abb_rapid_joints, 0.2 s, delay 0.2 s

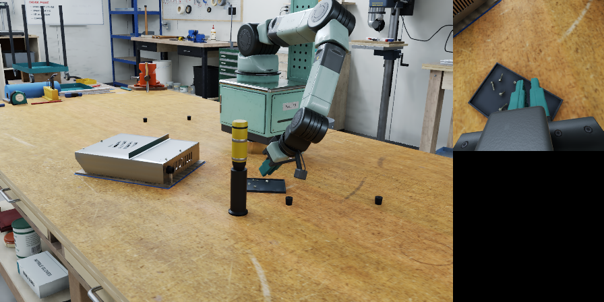R joints -83 75 -33 86 16 67 143, 243 276 800, -5 -69 -72, -100 8 0, 10. Camera 1094 1133 1217, -61 -74 -29, -78 63 1
MoveAbsJ [-82.8,74.9,-32.9,86.0,15.9,67.1,142.7], vmax, fine, tool0;
g_MoveTo 10.3;

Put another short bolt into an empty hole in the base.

MoveAbsJ [-82.7,75.4,-32.8,85.5,16.1,66.9,142.8], vmax, fine, tool0;
